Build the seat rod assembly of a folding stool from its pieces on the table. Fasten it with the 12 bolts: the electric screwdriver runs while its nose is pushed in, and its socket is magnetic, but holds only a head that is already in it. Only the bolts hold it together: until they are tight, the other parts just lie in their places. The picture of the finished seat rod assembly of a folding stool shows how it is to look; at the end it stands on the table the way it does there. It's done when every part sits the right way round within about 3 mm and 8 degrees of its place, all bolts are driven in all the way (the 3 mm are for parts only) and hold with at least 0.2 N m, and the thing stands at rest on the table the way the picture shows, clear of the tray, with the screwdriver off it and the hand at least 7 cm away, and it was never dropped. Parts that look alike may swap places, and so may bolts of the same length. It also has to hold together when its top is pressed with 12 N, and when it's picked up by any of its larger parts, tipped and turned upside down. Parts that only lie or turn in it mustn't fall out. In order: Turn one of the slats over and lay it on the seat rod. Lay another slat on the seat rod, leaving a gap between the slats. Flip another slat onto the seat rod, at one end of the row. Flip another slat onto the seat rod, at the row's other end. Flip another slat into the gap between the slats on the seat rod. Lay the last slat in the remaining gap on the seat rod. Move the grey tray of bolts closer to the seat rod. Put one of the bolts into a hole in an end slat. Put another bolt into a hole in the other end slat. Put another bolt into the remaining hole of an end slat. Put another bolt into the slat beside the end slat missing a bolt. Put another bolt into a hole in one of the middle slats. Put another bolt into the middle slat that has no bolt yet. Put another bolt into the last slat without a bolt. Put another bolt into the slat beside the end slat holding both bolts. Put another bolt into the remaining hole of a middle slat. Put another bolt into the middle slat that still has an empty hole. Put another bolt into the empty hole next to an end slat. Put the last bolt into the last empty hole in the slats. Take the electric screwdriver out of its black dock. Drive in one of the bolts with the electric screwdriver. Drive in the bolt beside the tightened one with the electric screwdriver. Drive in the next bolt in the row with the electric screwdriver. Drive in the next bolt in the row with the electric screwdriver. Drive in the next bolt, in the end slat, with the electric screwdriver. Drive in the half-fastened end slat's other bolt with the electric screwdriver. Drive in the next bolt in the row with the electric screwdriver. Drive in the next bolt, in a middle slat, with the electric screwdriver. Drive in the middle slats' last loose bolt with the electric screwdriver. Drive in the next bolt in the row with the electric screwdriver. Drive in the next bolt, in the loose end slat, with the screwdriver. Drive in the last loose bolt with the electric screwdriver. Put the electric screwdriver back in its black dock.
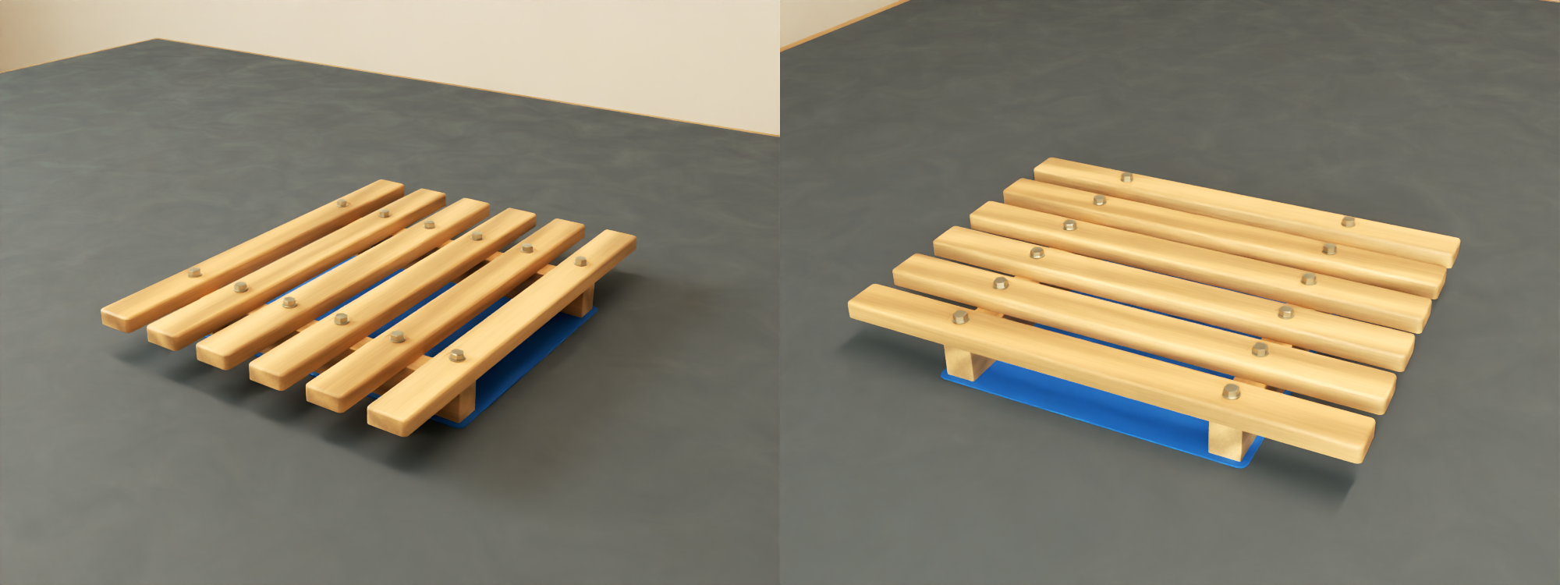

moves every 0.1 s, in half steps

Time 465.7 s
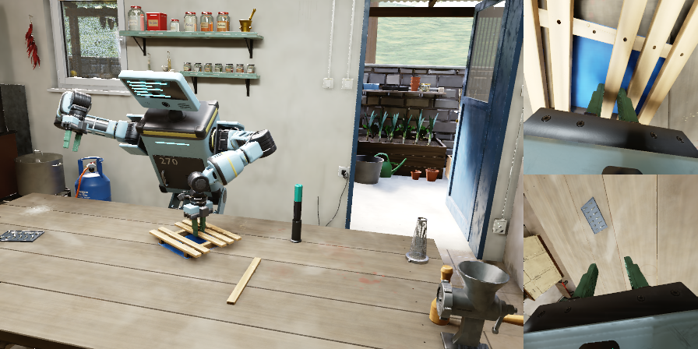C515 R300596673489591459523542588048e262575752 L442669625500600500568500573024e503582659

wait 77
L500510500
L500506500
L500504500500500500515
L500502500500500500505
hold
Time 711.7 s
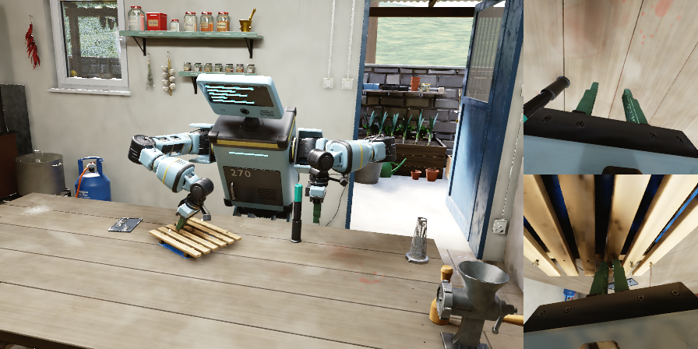C515 R421664631454585526460506409018e383589649 L552635588500600500475500403044e617578629

hold
hold
hold
hold
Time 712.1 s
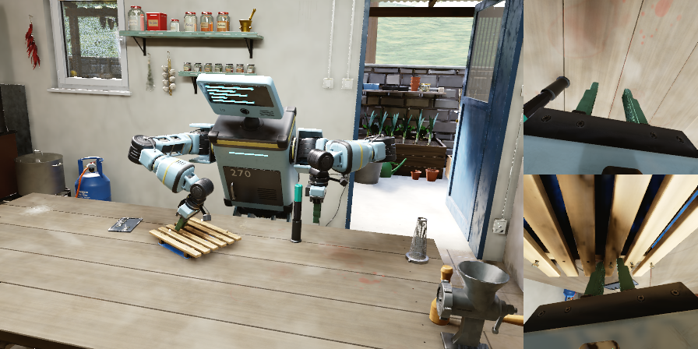C515 R421664631454585526460506409022e383589649 L552635588500600500475500403044e617578629

hold
hold
hold
hold
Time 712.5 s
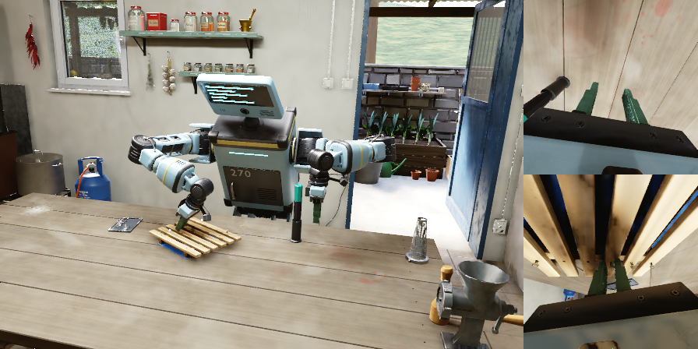C515 R421664631454585526460506409014e383589649 L552635588500600500475500403044e617578629

hold
hold
hold
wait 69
R500496500 L500496500
